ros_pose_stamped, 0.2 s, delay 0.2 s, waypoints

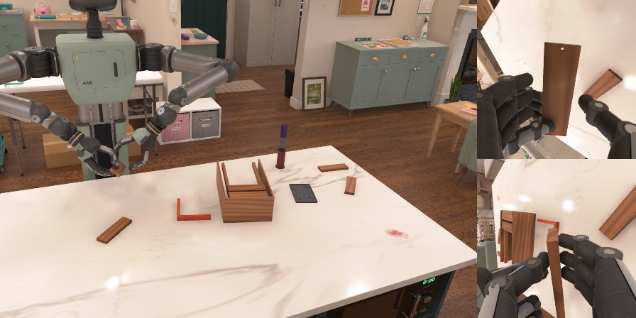R 510 -24 981, 39 66 -64, 0 -70 -72, 7, tips 0 -15 145, 23 10 147, 0 10 147, -23 10 147. L 461 28 982, 1 -71 -71, 39 65 -65, 54, tips 0 36 145, 23 -36 147, 0 -36 147, -23 -36 147. Base. Camera 1889 -147 1729, -81 37 -46, 39 92 5
right_pose: {position: {x: 0.5097, y: -0.0239, z: 0.9808}, orientation: {x: -0.903, y: 0.077, z: -0.182, w: 0.382}}
right_gripper: {position: 0.0072}
right_thumb: {thumb_x: 0.0000, thumb_y: -0.0146, thumb_z: 0.1451}
right_index: {index_x: 0.0230, index_y: 0.0098, index_z: 0.1471}
right_middle: {middle_x: 0.0000, middle_y: 0.0102, middle_z: 0.1467}
right_ring: {ring_x: -0.0230, ring_y: 0.0102, ring_z: 0.1471}
left_pose: {position: {x: 0.4612, y: 0.0285, z: 0.9819}, orientation: {x: 0.181, y: 0.906, z: -0.374, w: 0.080}}
left_gripper: {position: 0.0541}
left_thumb: {thumb_x: 0.0000, thumb_y: 0.0359, thumb_z: 0.1448}
left_index: {index_x: 0.0230, index_y: -0.0358, index_z: 0.1465}
left_middle: {middle_x: 0.0000, middle_y: -0.0358, middle_z: 0.1466}
left_ring: {ring_x: -0.0230, ring_y: -0.0361, ring_z: 0.1466}
base: {forward: 0.0000, left: 0.0000, turn_left: 0.000}

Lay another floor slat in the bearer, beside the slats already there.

right_pose: {position: {x: 0.5100, y: -0.0237, z: 0.9804}, orientation: {x: -0.903, y: 0.076, z: -0.180, w: 0.382}}
right_gripper: {position: 0.0000}
right_thumb: {thumb_x: 0.0000, thumb_y: -0.0036, thumb_z: 0.1407}
right_index: {index_x: 0.0230, index_y: 0.0029, index_z: 0.1442}
right_middle: {middle_x: 0.0000, middle_y: 0.0060, middle_z: 0.1452}
right_ring: {ring_x: -0.0230, ring_y: 0.0032, ring_z: 0.1442}
left_pose: {position: {x: 0.4623, y: 0.0119, z: 0.9625}, orientation: {x: 0.180, y: 0.906, z: -0.373, w: 0.089}}
left_gripper: {position: 0.0559}
left_thumb: {thumb_x: 0.0000, thumb_y: 0.0379, thumb_z: 0.1448}
left_index: {index_x: 0.0230, index_y: -0.0358, index_z: 0.1463}
left_middle: {middle_x: 0.0000, middle_y: -0.0356, middle_z: 0.1464}
left_ring: {ring_x: -0.0230, ring_y: -0.0351, ring_z: 0.1466}
base: {forward: 0.0001, left: 0.0001, turn_left: 0.000}
